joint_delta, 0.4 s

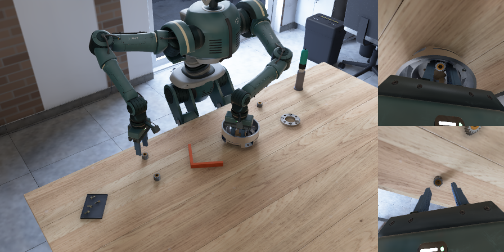R joints 47 110 -77 113 -88 58 -29, 245 -528 59, 0 0 -100, 55 -83 0, 50. L joints 77 -14 -97 65 -100 81 26, 407 -154 33, 0 0 -100, -81 -58 0, 26. Torso joints 344. Base. Camera 1379 -1078 1130, -65 45 -61, 58 81 -2

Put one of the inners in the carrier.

R500500500500500500501500 L498499498498498498499514 B500500500
